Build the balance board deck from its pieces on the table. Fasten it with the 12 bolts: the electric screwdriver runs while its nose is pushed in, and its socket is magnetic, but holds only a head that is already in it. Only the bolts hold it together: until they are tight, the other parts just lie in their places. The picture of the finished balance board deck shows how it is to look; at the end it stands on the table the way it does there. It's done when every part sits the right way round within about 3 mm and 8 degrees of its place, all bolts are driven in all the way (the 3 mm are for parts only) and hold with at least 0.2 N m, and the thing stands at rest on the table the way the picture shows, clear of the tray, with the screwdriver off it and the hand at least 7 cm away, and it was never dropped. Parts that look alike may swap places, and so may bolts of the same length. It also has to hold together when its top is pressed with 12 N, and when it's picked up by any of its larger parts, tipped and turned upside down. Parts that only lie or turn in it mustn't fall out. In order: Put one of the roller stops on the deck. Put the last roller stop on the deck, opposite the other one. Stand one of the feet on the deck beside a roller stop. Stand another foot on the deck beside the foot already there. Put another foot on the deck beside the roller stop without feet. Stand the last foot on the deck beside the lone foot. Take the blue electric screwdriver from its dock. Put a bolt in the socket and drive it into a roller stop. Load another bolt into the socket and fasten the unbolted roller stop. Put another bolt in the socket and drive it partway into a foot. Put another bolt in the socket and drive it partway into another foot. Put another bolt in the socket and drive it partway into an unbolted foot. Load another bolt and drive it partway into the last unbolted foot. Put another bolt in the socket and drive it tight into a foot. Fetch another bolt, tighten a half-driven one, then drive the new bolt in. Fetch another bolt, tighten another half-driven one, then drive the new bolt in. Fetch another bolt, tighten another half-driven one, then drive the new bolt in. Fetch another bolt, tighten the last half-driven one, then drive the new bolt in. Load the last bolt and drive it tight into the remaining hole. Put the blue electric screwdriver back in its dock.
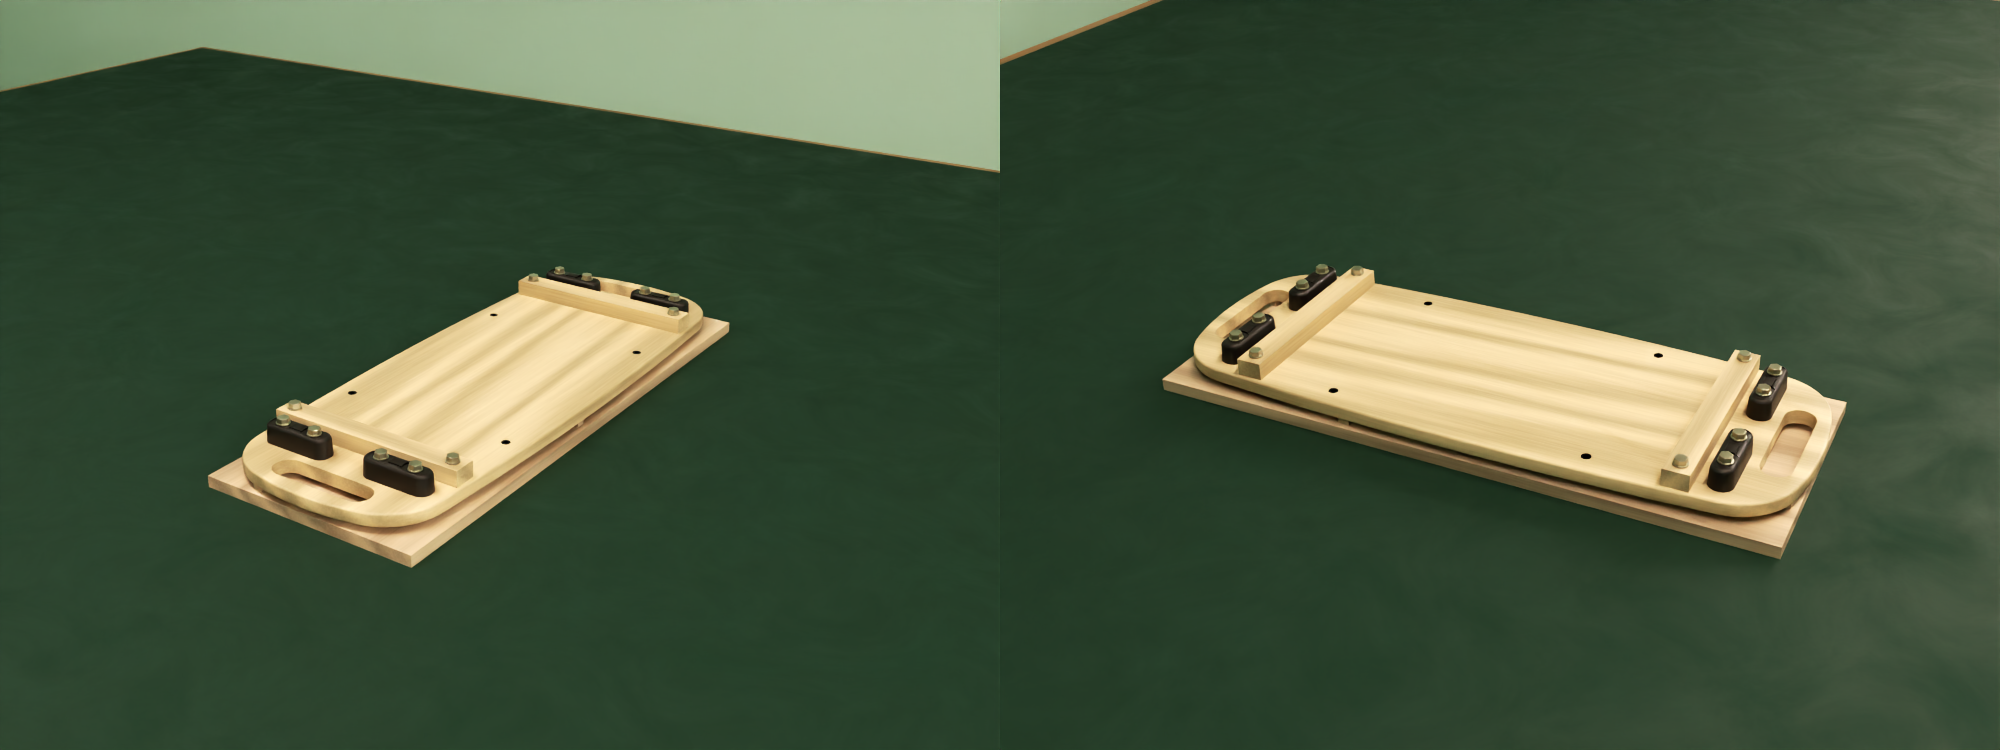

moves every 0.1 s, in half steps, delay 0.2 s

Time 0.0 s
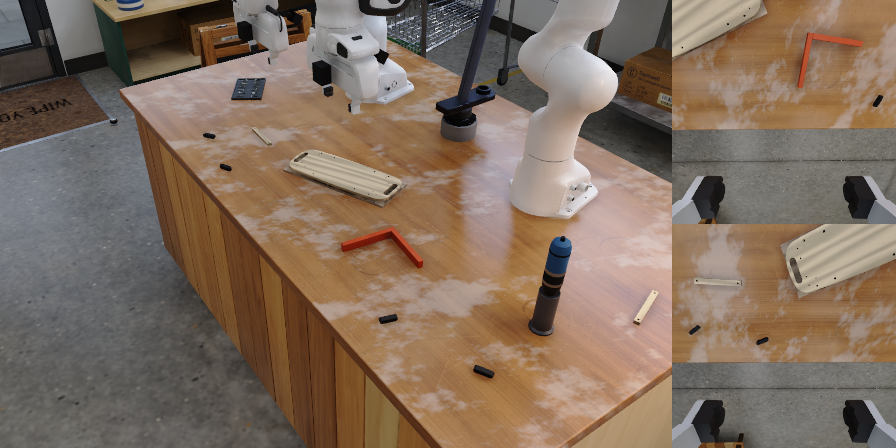C537 R456651614499600500554500416080e523564706 L501645538502600498554498416080e613563570

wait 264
R498502501500498500460 L502498499500500500460
R495510506500492500460 L509494496500498500460
R490524514500484500460 L520488491500494500460
R483542524500470500460 L539476482500488500460
R478560535500456500465 L556466475500484500473
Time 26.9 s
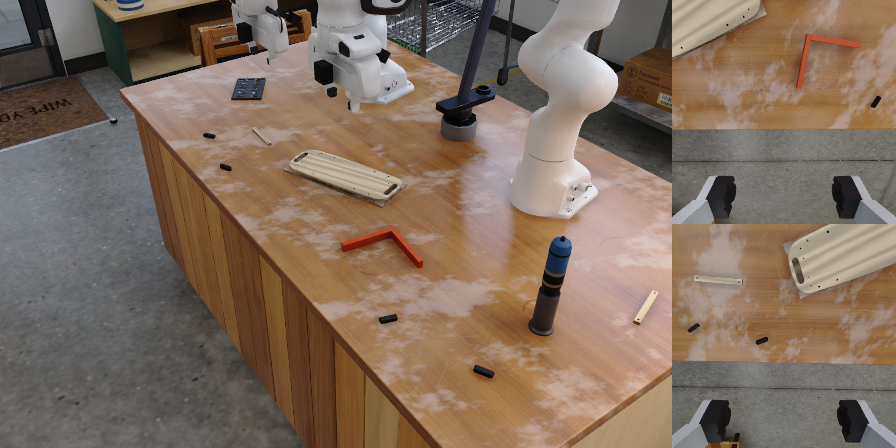C537 R455652615499600500557501418065e523564706 L502644537502600498555498417058e614563570

R472574547500444500500 L571456469500480500500
R467582553500436500500 L582450467500476500500
R469586556500434500500 L585446464500476500500
R476588559498434501500 L587446463500476497500
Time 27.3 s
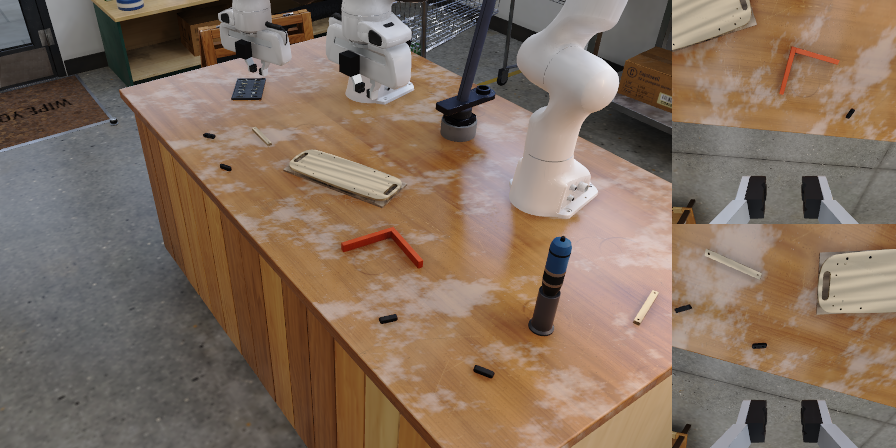C537 R450666623500600500583500444022e518564706 L515636531502600498566498425024e624562574

R483588559498434501500 L586452466500472497500
R488590560500434503500 L588460465502468499500
R494590561500434503500 L592472464502464499500
R495590562500436500500 L595482462499460498500
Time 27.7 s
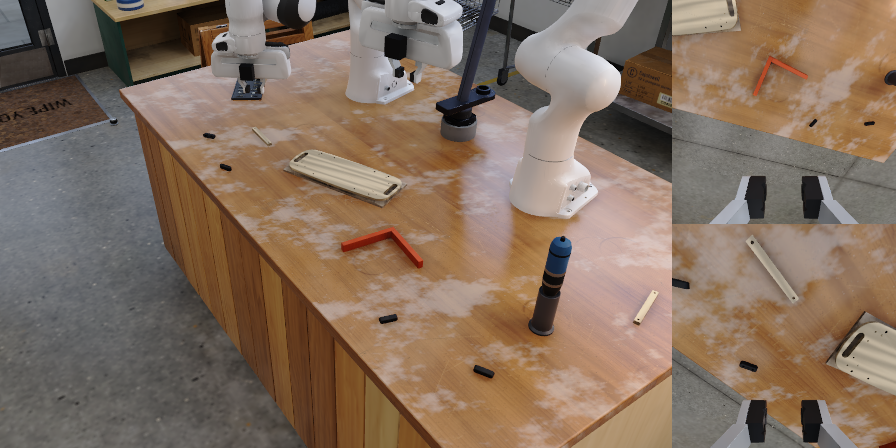C537 R445685636500600499600500491022e509565706 L534625524502600499580498440024e639565580

R496586557500444500500 L597492461499456498500
R499580547500452500500 L599498459500452497500
R498568536498466501500 L600502461500450497500
R499556526500478500500 L598504462499450498500
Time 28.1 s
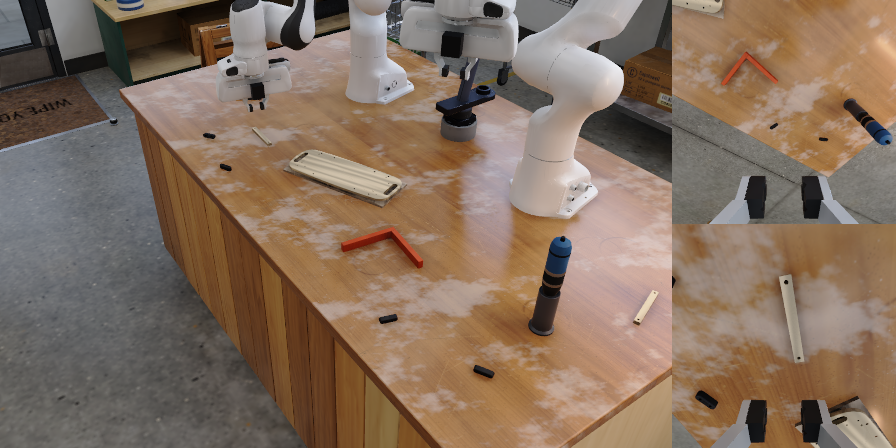C537 R444704648500600499593500536022e496568707 L555622516502600499594498467024e649569589

R499538513500490500500 L595514462500448500500
R500522503 L592528464502446499500
R500510500 L588544465500442497500
L583554468499440498500
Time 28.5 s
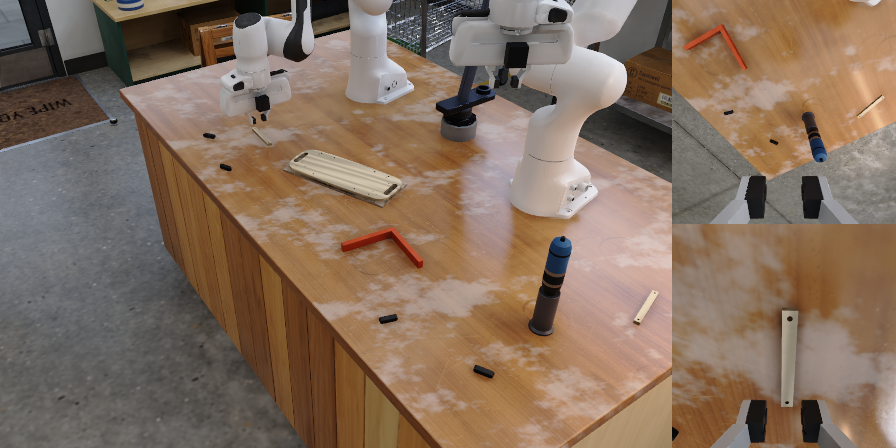C537 R443715653500600499587500550022e484573706 L576624508501600501600499506024e653574599

L577562467499440498500
L573566465499438498500
L573570465499438498500
L574568467499438498500
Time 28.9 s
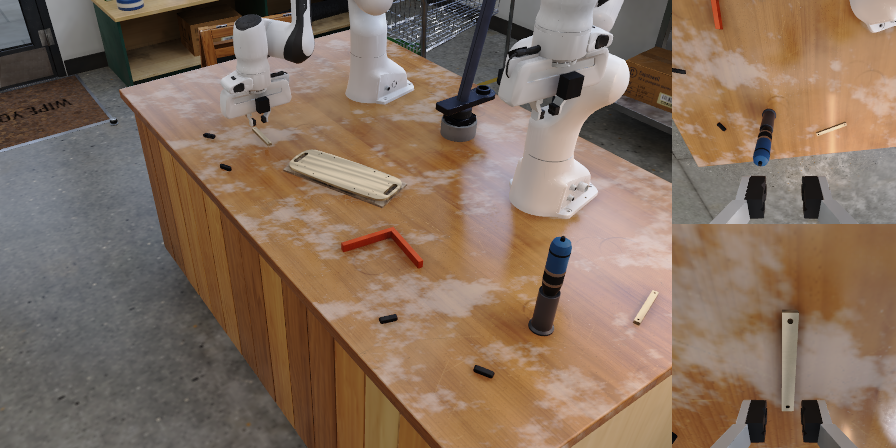C537 R443715653500600499587500549022e483574706 L594636501502600502587498549024e650576607

L577570467500438500500
L576574468499440498500
L572578471499440498500
L566582473499440498500e466474455
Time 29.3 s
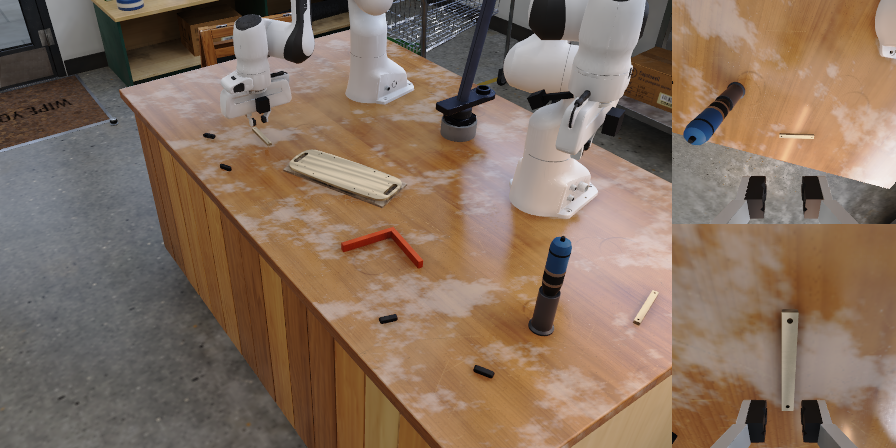C537 R443715653500600499587500549022e483574706 L610651494501600503556498583024e641574608

L562584473499440498500
L559584476499440498500
L559586476499442498500
L560588474497442500500
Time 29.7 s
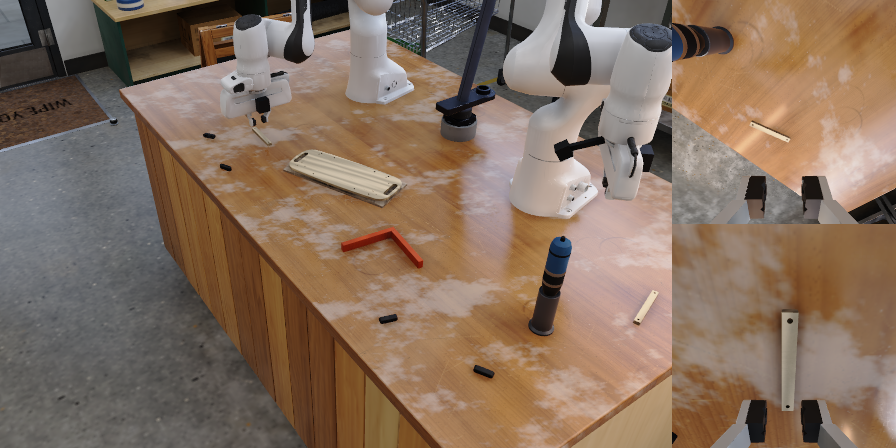C537 R443715653500600499587500549022e483574706 L624668489500600503514497599024e633568599

L559590476497442500500
L556588475499440498500
L558588474499440498500
L559588476499442498500
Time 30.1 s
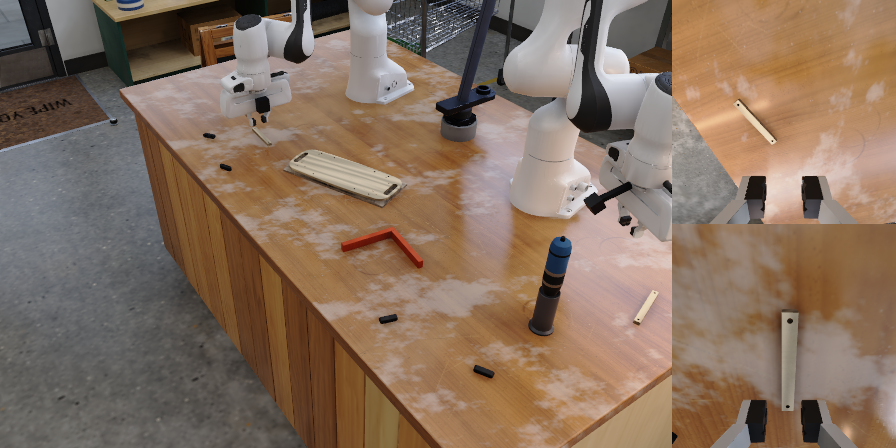C537 R443715653500600499587500549022e483574706 L636687484498600502470498595024e628563578

L553584482499450498500
L544578483499458498500
L532568487499468498500
L520558491499480498500
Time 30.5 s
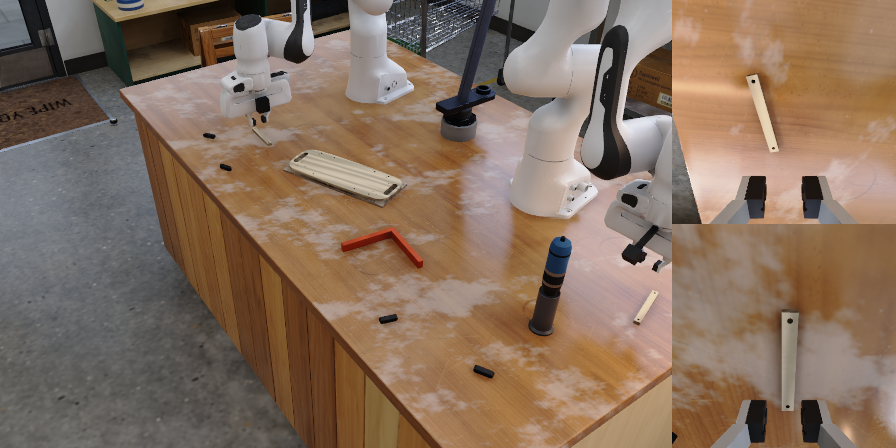C537 R443715653500600499587500549022e483574706 L648705480498600502434497575024e627565552

L510540493
L502524499499498498500
L499510498
hold
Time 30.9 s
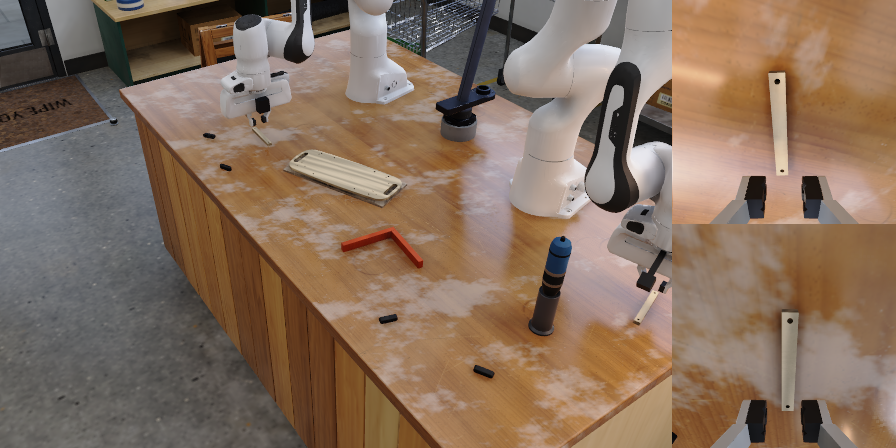C537 R443715653500600499587500549022e483574706 L651715479498600501425498566024e626570535

hold
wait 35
R500504500
R501514502e483510500
R504528502
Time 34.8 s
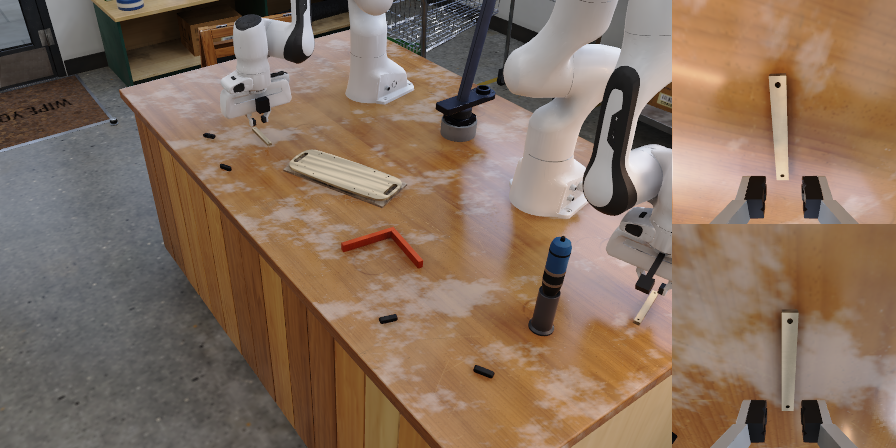C537 R443715653500600499587500549022e483574706 L651716478499600501425498566024e626571534

R506538501
R504540499
R503532500
R500520500
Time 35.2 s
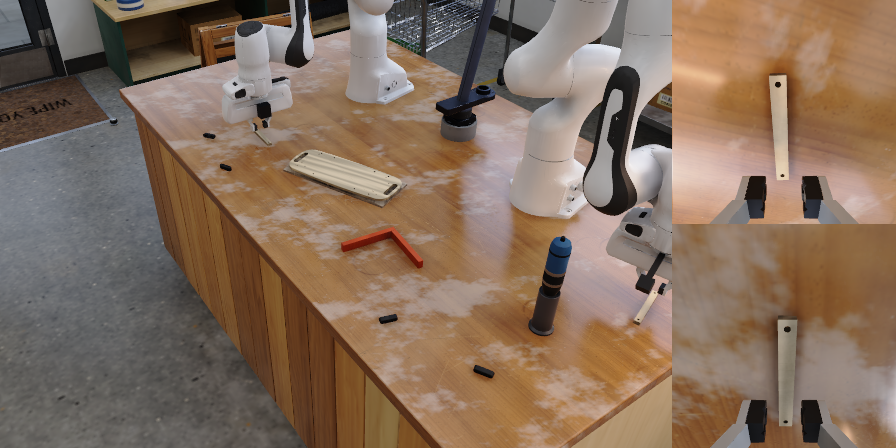C537 R444721653500600499587500549022e479577704 L651716478499600501425498566024e626571534

R500512500
R500506500
R500502500
hold
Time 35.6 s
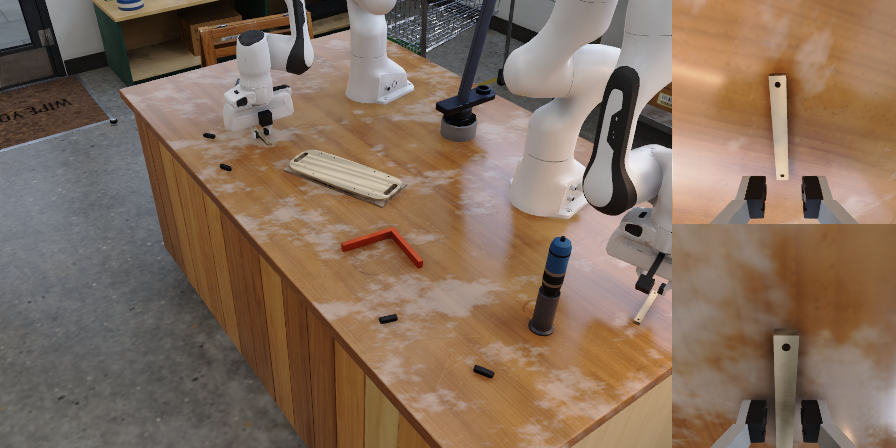C537 R444726653500600499587500549022e475580701 L651716478499600501425498566024e626571534

R500500500500500500477
hold
hold
hold
hold
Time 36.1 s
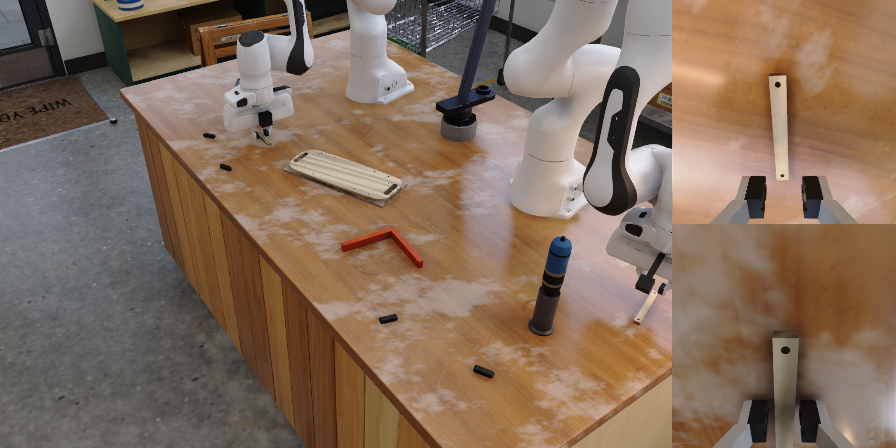C537 R444726653500600499587500549013e475581701 L651716478499600501425498566024e626571534

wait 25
R500492500
R500484500
R501472494500506500500
R506466491500512500500
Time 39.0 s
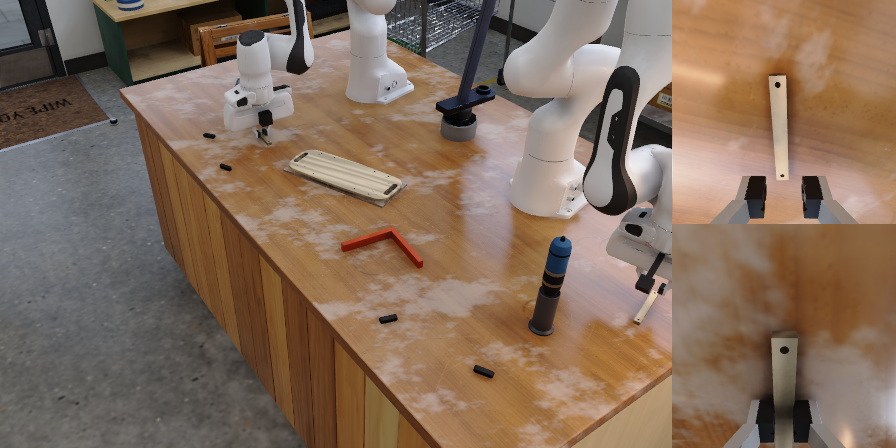C537 R444725653500600499587501549011e475580702 L651716478499600501425498566024e626571534

R511462475501522502500
R518468460500536500500
R528476443502552499500
R536486433500564500500 L500500500
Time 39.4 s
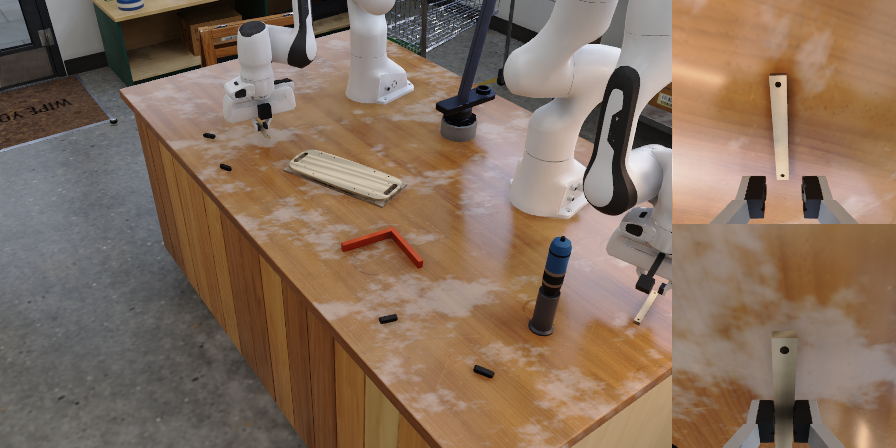C537 R446718649500600499593501537011e481576703 L651716478499600501425498566024e626571534

R546492426500568500500
R553492426500566500500
R563494423500560500500
R573496426501554502500
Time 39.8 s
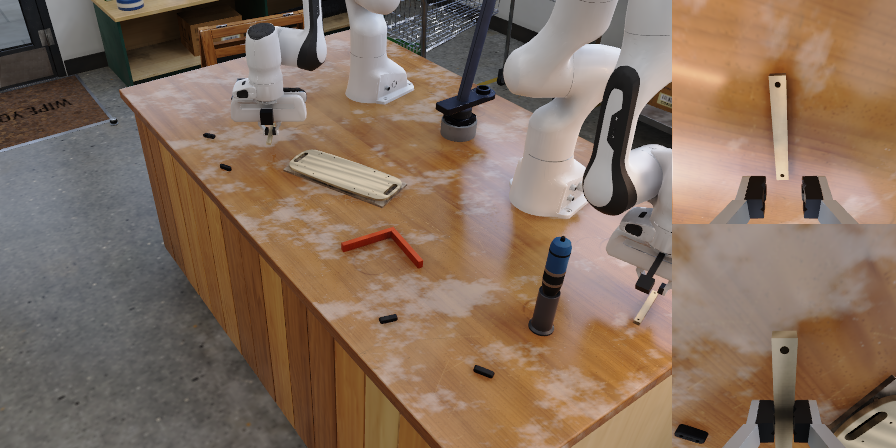C537 R455715635500600499599500489011e486575697 L651716478499600501425499566024e626571534

R580498433500544500500
R582498442498534501500
R570506457500524500500
R554514469500516500500
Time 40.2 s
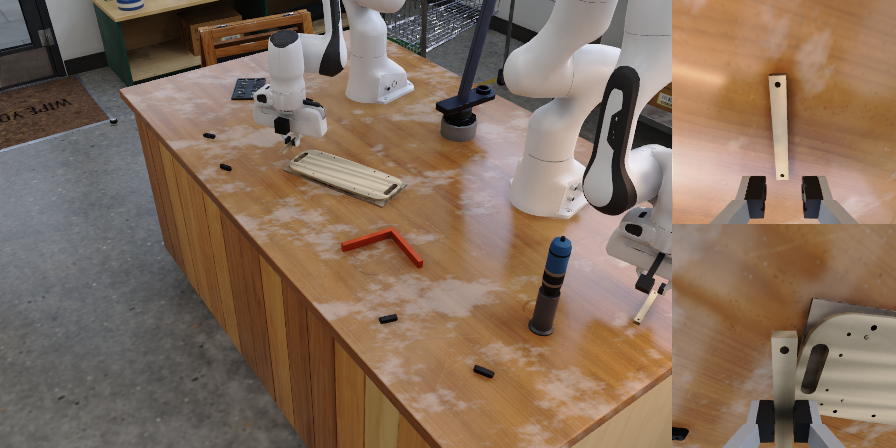C537 R471714619499600500588501453011e493575688 L651716478499600501425499566024e626571534

R531522485499508498500
R515524494499504498500
R506522498
R502516499
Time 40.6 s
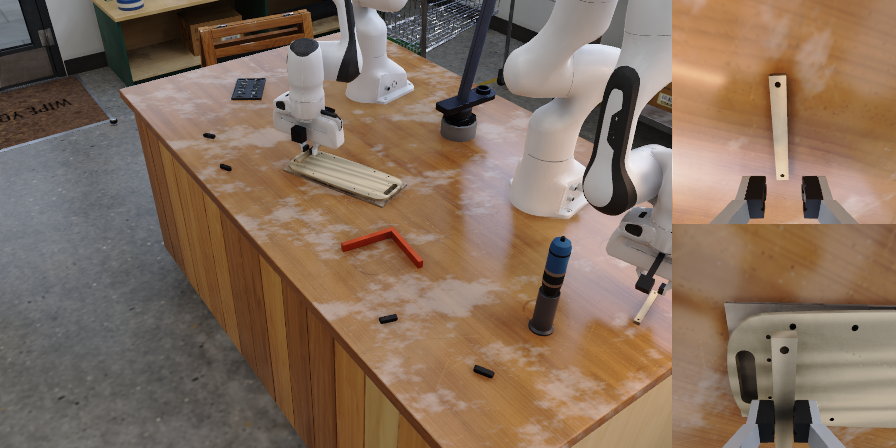C537 R481717614499600500582501443011e496577683 L651716478499600501425499566024e626571534

R500508500
hold
hold
hold
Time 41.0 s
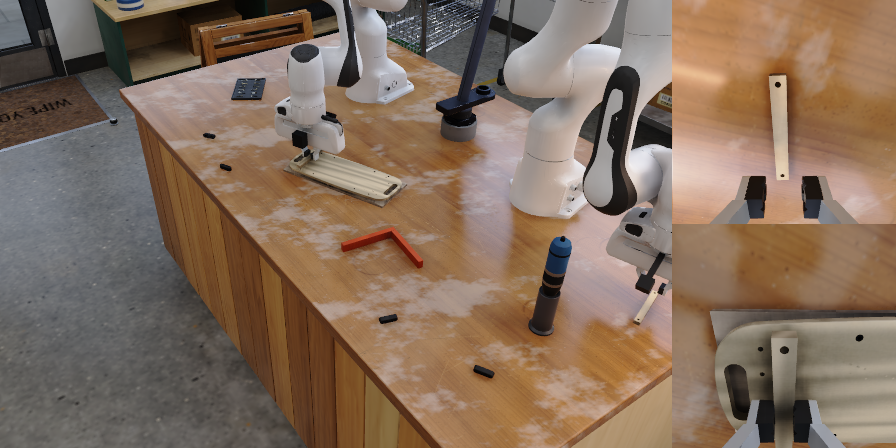C537 R481720614500600500582500443011e495579680 L651716478499600501425498566024e626571534

hold
hold
R500500500500502500500
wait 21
R502504499
R502508499
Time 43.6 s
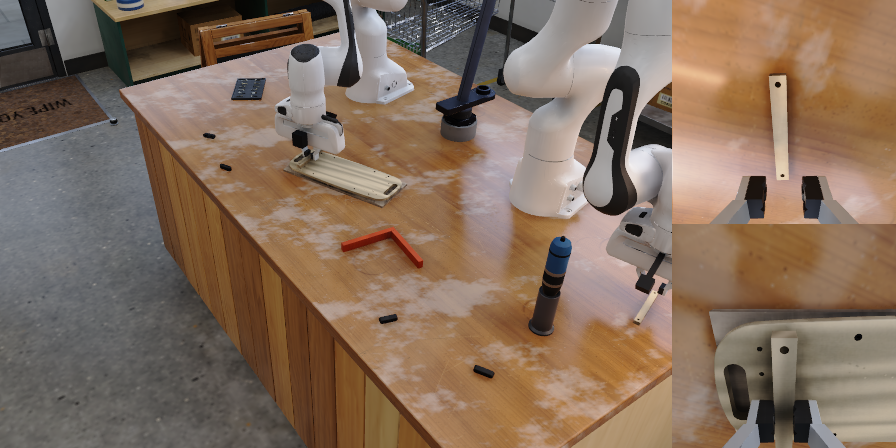C537 R481720614499600500582500442011e495579680 L651716478499600501425498566024e626571534

R502508499
R502506499
R502506499
hold
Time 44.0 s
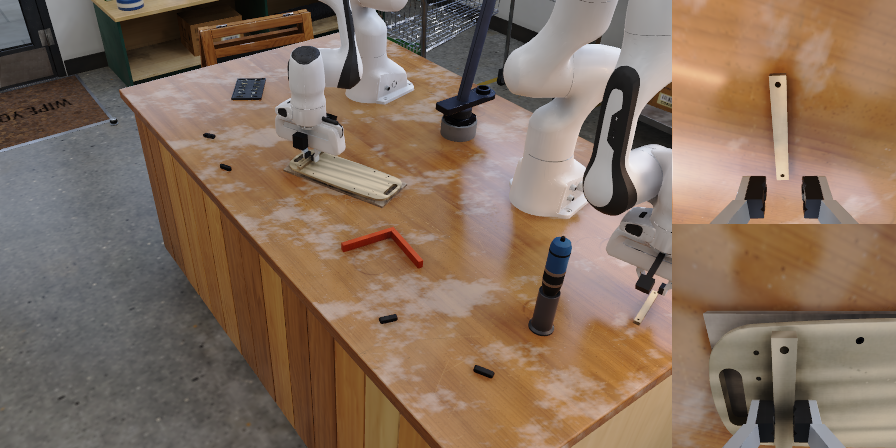C537 R481722613499600500582500442011e494580679 L651716478499600501425498566024e626571534

R500502500500500500500
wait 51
R500502500500500500514
R500502500500500500508
hold
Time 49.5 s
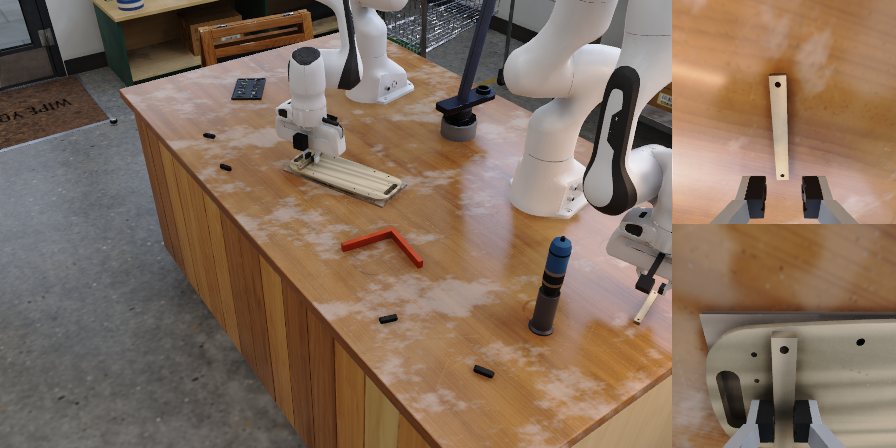C537 R482722613499600500582500442011e494580678 L651716478499600501425498566024e626571534

hold
hold
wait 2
R500496500
R500488500
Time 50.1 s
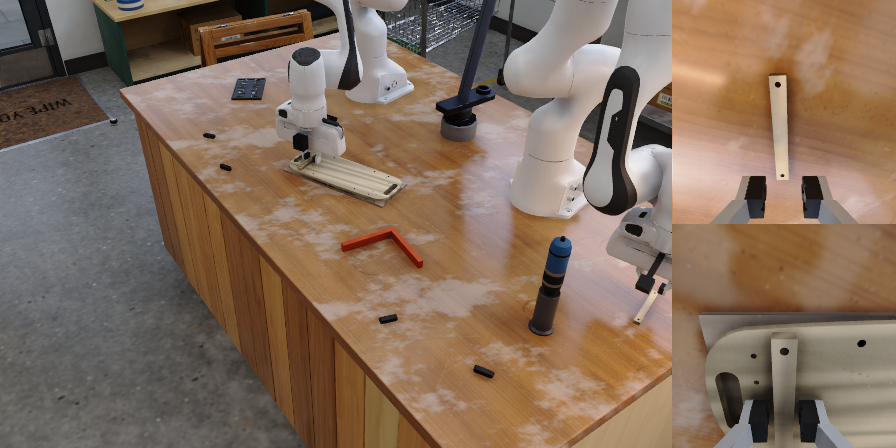C537 R482722613499600500582500442019e494581678 L651716478499600501425498566024e626571534

R500480500
R493472497500500500530
R481462491
R461462486
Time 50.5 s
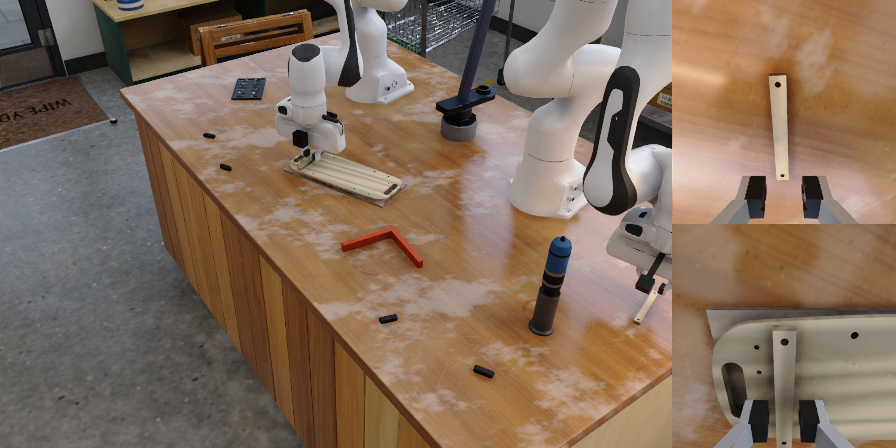C537 R481719613499600500582500442019e495579680 L651716478499600501425498566024e626571534

R437470481
R419480479
R406486478
R397488482
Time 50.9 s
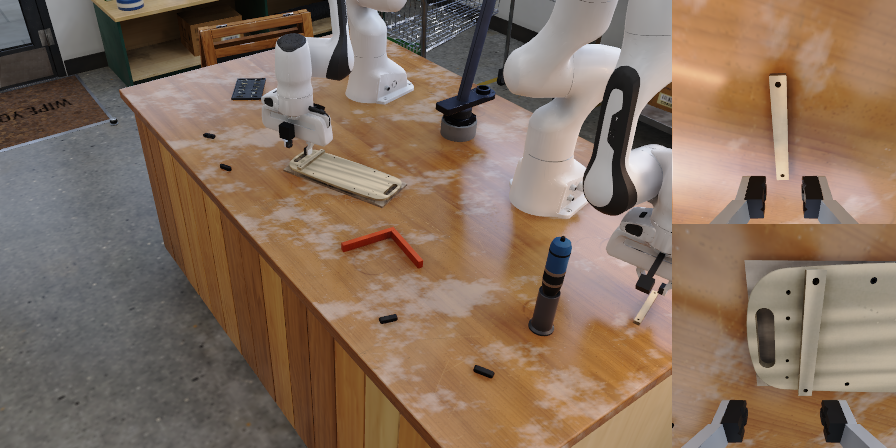C537 R471712610499600500582500442049e495577684 L651716478499600501425498566024e626571534

R393490490
R392492500
R394494509500502500500
R400498515e460522509
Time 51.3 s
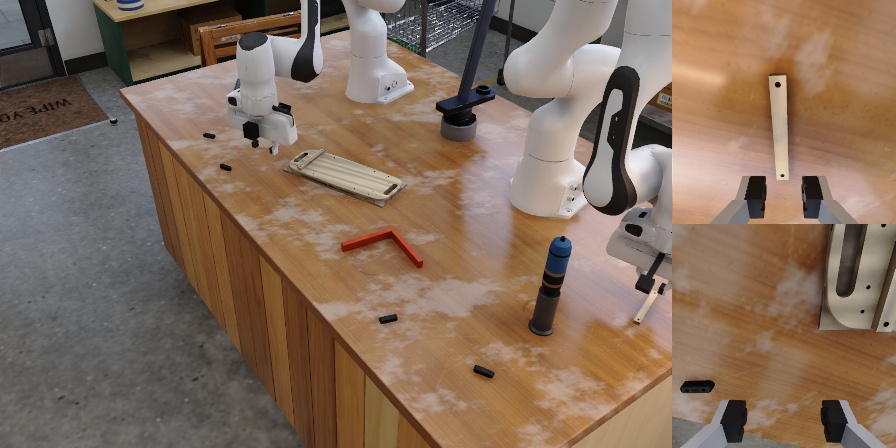C537 R449710607500600500582500442049e487581684 L651716478499600501425499566024e626571534

R412506518
R434516517
R456522511
R477526506
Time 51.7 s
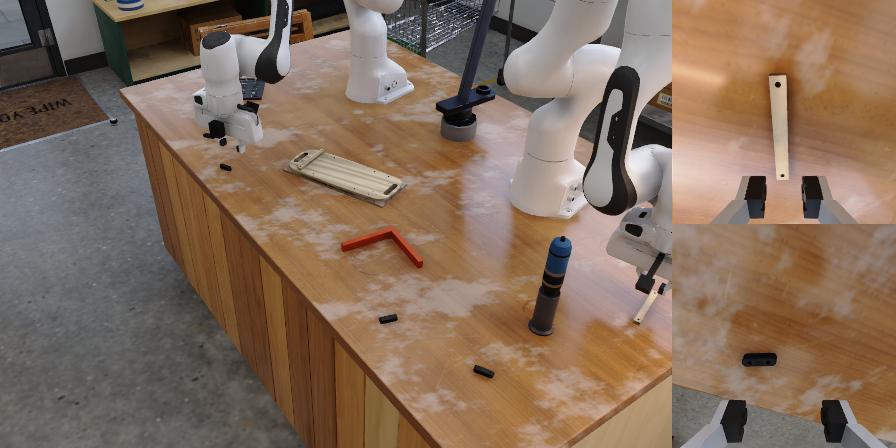C537 R429710610500600500581500442049e479585685 L651716478499600501425498566024e626571534

R492522503
R498514501
hold
hold
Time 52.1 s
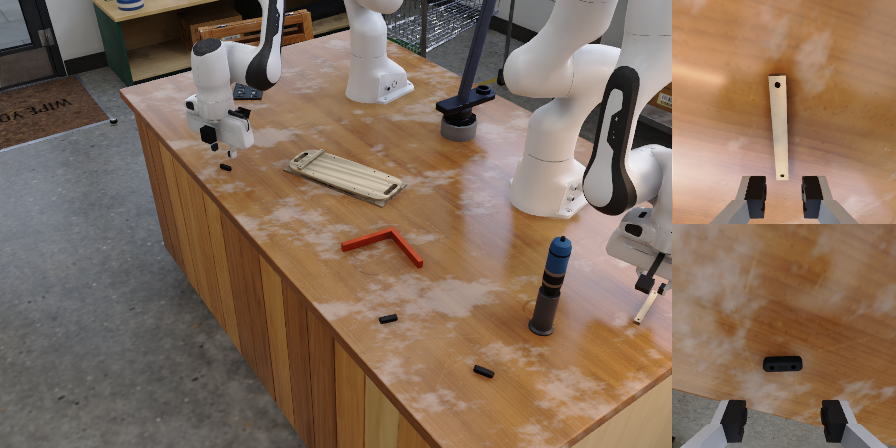C537 R424715611500600500581500442049e475589685 L651716478499600501425498566024e626571534

hold
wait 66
L499508498
L498520494500498500500e491514474
L497534492500496500500
